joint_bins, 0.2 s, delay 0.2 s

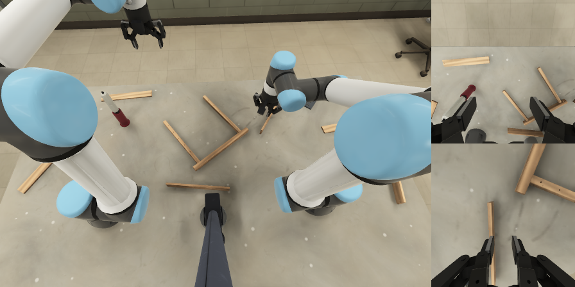R joints 5 -2 132 131 90 39, 432 -253 93, 1 0 -100, 56 83 1, 31. L joints 7 10 83 93 90 7, 602 216 320, 0 0 -100, 0 -100 0, 85. Camera -97 -3 844, 45 -2 -89, -5 -100 0

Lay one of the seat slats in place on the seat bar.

126 133 135 140 128 126 91 128 128 128 128 128 128 255
